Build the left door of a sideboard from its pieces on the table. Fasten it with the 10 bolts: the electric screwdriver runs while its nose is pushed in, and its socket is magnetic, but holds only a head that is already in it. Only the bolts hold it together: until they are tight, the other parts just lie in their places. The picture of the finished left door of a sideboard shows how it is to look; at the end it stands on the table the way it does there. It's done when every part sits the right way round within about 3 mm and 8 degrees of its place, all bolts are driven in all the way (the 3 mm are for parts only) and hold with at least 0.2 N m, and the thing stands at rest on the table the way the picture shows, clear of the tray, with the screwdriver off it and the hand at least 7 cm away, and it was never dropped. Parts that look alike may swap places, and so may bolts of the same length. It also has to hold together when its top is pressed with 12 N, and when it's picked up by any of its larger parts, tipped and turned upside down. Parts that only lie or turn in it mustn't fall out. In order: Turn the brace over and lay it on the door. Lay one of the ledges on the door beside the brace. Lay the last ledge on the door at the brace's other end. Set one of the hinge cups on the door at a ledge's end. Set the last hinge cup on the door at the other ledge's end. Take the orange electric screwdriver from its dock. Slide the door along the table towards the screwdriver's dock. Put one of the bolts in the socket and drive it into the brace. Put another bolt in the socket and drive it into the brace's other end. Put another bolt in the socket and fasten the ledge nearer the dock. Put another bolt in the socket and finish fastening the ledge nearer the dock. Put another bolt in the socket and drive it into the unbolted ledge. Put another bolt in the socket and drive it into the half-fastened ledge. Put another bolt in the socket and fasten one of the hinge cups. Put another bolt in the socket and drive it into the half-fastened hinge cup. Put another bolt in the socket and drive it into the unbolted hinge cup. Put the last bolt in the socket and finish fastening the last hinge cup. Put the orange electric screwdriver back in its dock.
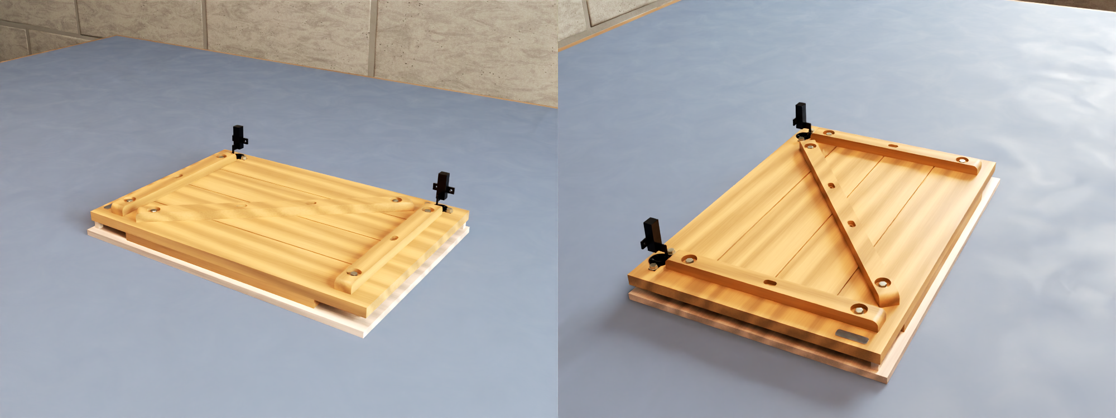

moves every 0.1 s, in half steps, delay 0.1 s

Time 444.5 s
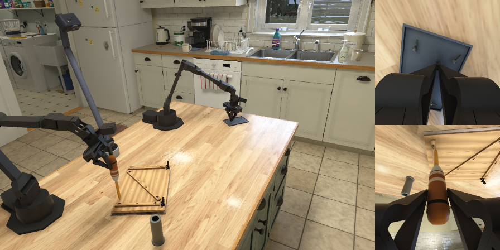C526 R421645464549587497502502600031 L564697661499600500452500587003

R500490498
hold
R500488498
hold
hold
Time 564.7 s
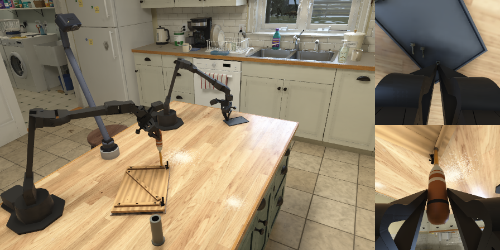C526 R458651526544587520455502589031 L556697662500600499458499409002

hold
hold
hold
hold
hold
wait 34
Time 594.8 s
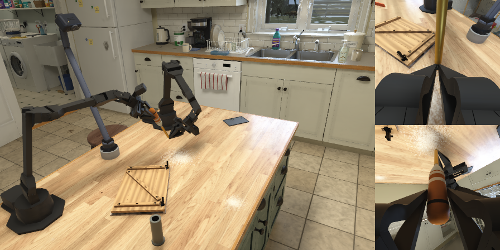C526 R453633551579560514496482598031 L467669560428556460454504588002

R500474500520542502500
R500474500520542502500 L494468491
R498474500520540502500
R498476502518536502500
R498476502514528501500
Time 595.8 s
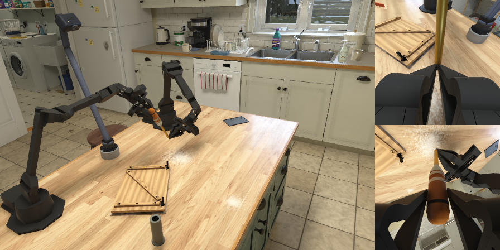C526 R453633551575565493536468588031 L466669560428556460454504589002

hold
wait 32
L498470491492500498513
L499472494
L501474494
hold
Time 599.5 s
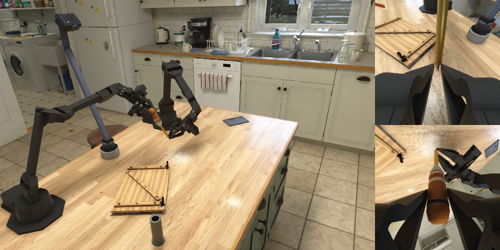C526 R453633551575566493536468587031 L466669560428556460454504589015

L503480496494500499500
L509494504498500500500
L516508509500500500500
L525512515
L529514516
L524508513
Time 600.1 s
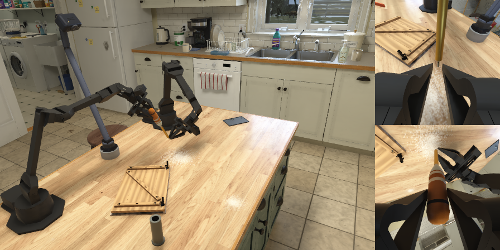C526 R453633551575566493536468587031 L469670561428556460454504589015

L516504509
L509500506
hold
L502498502
hold
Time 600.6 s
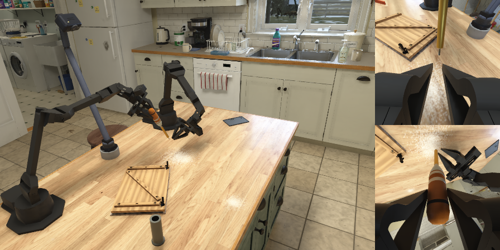C526 R453633551575566493536468587031 L472672563428556460454504589015

hold
hold
hold
hold
hold
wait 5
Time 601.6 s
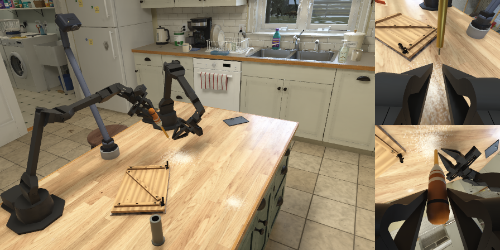C526 R453633551575566493536468587031 L471672563428556460454504589015

hold
hold
hold
hold
hold
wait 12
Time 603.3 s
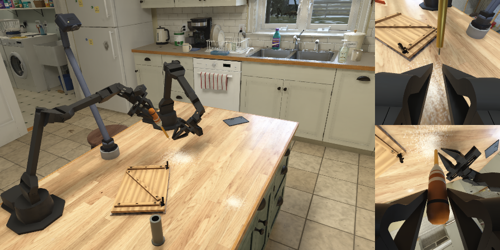C526 R453633551575566493536468587031 L471672563428556460454503589015

hold
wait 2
R504474499503498496500 L506488501495502497500
R513472495498494500500 L514476501486506489500
R520470490495492503500 L528472512475516474497
R524468482493490507500 L543474529463526460500
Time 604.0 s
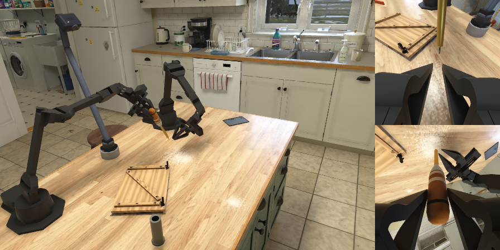C526 R454633551574567494534471590031 L473672564428558461457509590015

R528468475492490509500 L559478551454538448500
R529472467490484510500 L575486574449546439500
R531474459489482512500 L584492591450552435500
R532472453489480512500 L586494599452556435500
R535472448489478512500 L587496603458560436500
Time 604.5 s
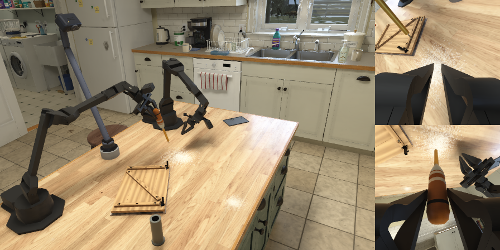C526 R459633545567574494525485596031 L487672578441571462502549587012

R535476446491472513500 L587498603461562439503
R534480446491468514500 L589498602465566440500
R532480441491466514500 L590500598467568440497
R526472440492466511500 L591498592471570441500
R515462438495464505500 L594496589475572440500
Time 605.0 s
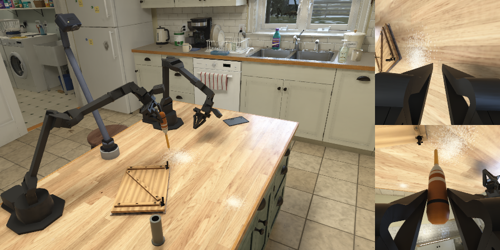C526 R466634534557582500502498600031 L504675599456584467561555557011

R508458438498464502500 L596492591477574440500
R505454438500462500500 L601490594481576441500
R503452444503464496500 L600494600485578444500
R501464455503468495500 L598504602490580451500
R497478467503472495500 L598508600493582454500
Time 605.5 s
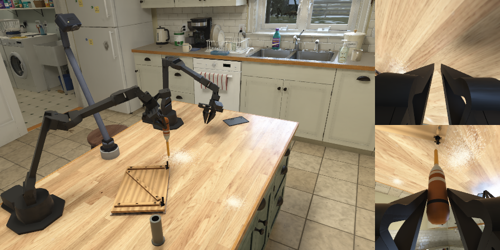C526 R468637522549587510476502597031 L522677619472593477596529503011

R490484478504472493500 L599508598498584459500
R488486489504476491500 L598508600502584462500
R486484499506482489500 L598506602505584466500
R484482509506490489500 L599506604506584469500
R483480515 L602506602510586471500
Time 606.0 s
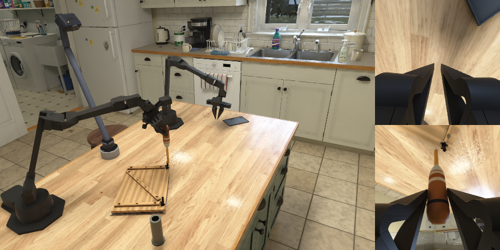C526 R467645520545587517461503592031 L539681640485598490582507443011

R485474515 L602508602511588476500
R489466514 L598510602515590478500
R492460509 L591516596516586483500
L581524586517582487500
R496450501 L568528567518572489500
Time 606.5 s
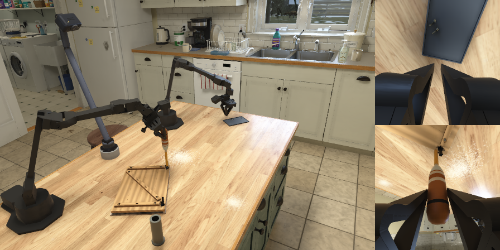C526 R465649522545588518460502592031 L556685660495600505531506405011

L556526546516558491500
L538522526509542494500
L516518509503526496500
L504512503500514500500
R498448502
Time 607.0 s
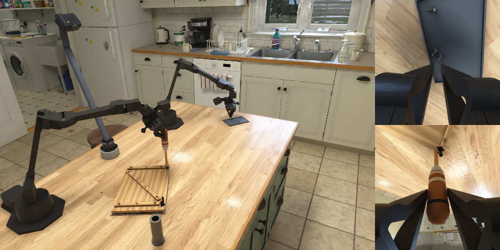C526 R465649522545588518460502592031 L562691665499599512502512401011

hold
hold
hold
hold
hold
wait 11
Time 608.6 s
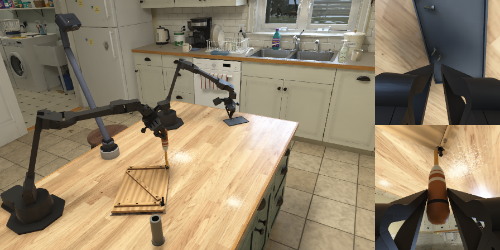C526 R465649522545587518460502592031 L561692665499599512501512401011

hold
hold
hold
hold
hold
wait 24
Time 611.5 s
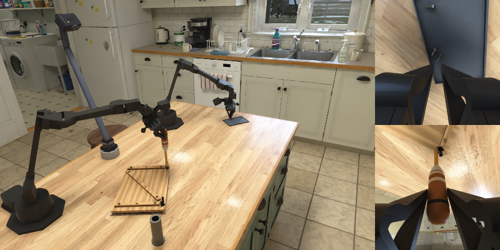C526 R465649522545587518460502592031 L561692665498599512501512401011

hold
hold
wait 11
R498450502
R495454503 L510498500499496496500
R493456505 L518500500499492496500
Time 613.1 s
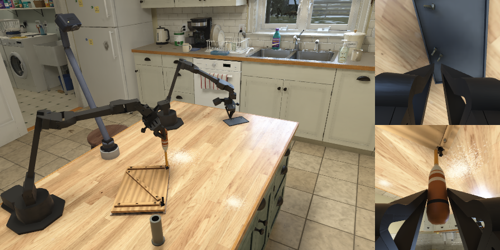C526 R465649522545587518460502592031 L561692665498599512501512401011

R491458506 L522504500499488494500
R490454508 L524506503501490494500
R491454506 L518506504
R493454505 L509508504500496498500
L508504502500498498500
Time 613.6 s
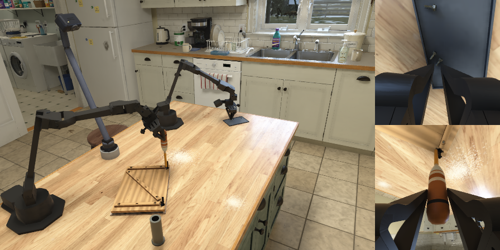C526 R464651523545588518460502592031 L562695665498599512507512401011

R498452502 L506504501
R500452502 L508500502
R500452500 L508502502501500496497
R500454500 L508502502501500496507
R500456500
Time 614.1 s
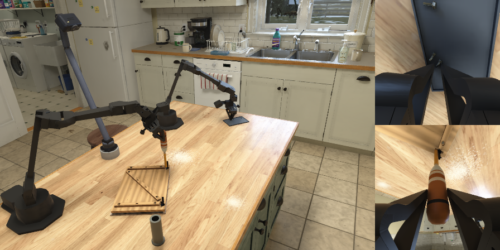C526 R464651523545587518460502592031 L562696665498599512507512401007

R500458500 L506500501500498498497
R500458500
R500458500
R500458500 L505500505
R500460500
